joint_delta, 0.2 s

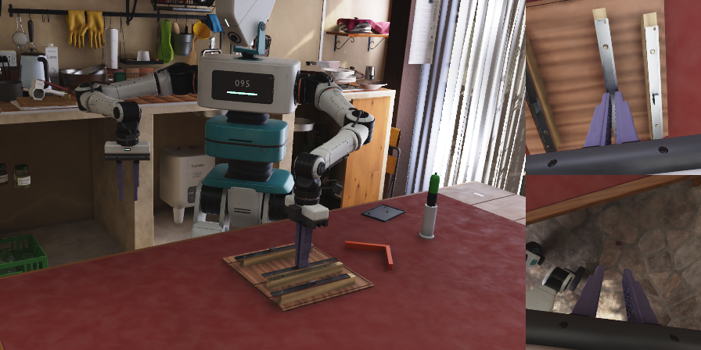R joints 65 61 -71 114 -102 92 29, 411 -280 115, 1 0 -100, 37 -93 0, 30. L joints 77 31 -87 56 -97 80 157, 598 276 62, 1 0 -100, 74 67 1, 7. Torso joints 366. Base. Camera 1939 392 702, -94 -16 -29, -19 98 5

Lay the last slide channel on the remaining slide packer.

L497500500501499496500493 B500500500
